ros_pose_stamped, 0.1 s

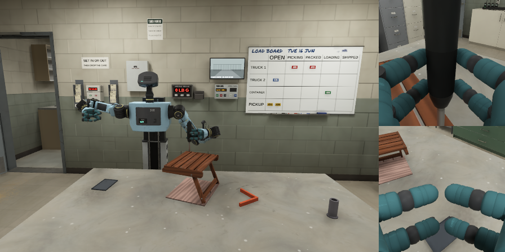R 442 -272 410, 66 67 -34, 71 -71 -1, 5, tips 19 -11 109, 19 10 109, -19 10 109, -19 -10 109. L 392 340 302, 62 -79 0, -79 -62 0, 21, tips 19 19 130, 19 -18 130, -19 -18 130, -19 19 130. Base. Camera 1825 425 625, -98 -6 -18, -6 100 0
right_pose: {position: {x: 0.4419, y: -0.2718, z: 0.4099}, orientation: {x: -0.757, y: -0.312, z: -0.529, w: 0.222}}
right_gripper: {position: 0.0046}
right_thumb: {thumb_x: 0.0186, thumb_y: -0.0105, thumb_z: 0.1088}
right_index: {index_x: 0.0186, index_y: 0.0103, index_z: 0.1092}
right_middle: {middle_x: -0.0186, middle_y: 0.0102, middle_z: 0.1091}
right_ring: {ring_x: -0.0186, ring_y: -0.0102, ring_z: 0.1089}
left_pose: {position: {x: 0.3917, y: 0.3397, z: 0.3024}, orientation: {x: 0.635, y: -0.309, z: 0.637, w: 0.308}}
left_gripper: {position: 0.0208}
left_thumb: {thumb_x: 0.0190, thumb_y: 0.0189, thumb_z: 0.1301}
left_index: {index_x: 0.0186, index_y: -0.0181, index_z: 0.1295}
left_middle: {middle_x: -0.0186, middle_y: -0.0184, middle_z: 0.1295}
left_ring: {ring_x: -0.0186, ring_y: 0.0188, ring_z: 0.1298}
base: {forward: 0.0000, left: 0.0000, turn_left: 0.000}

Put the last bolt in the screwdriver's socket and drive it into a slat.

right_pose: {position: {x: 0.4425, y: -0.2713, z: 0.4098}, orientation: {x: -0.758, y: -0.312, z: -0.529, w: 0.222}}
right_gripper: {position: 0.0045}
right_thumb: {thumb_x: 0.0186, thumb_y: -0.0106, thumb_z: 0.1089}
right_index: {index_x: 0.0186, index_y: 0.0105, index_z: 0.1093}
right_middle: {middle_x: -0.0186, middle_y: 0.0104, middle_z: 0.1092}
right_ring: {ring_x: -0.0186, ring_y: -0.0098, ring_z: 0.1094}
left_pose: {position: {x: 0.3920, y: 0.3398, z: 0.2991}, orientation: {x: 0.637, y: -0.308, z: 0.635, w: 0.310}}
left_gripper: {position: 0.0058}
left_thumb: {thumb_x: 0.0188, thumb_y: -0.0037, thumb_z: 0.1196}
left_index: {index_x: 0.0186, index_y: 0.0151, index_z: 0.1104}
left_middle: {middle_x: -0.0186, middle_y: 0.0161, middle_z: 0.1093}
left_ring: {ring_x: -0.0186, ring_y: -0.0177, ring_z: 0.1074}
base: {forward: 0.0000, left: 0.0001, turn_left: 0.000}
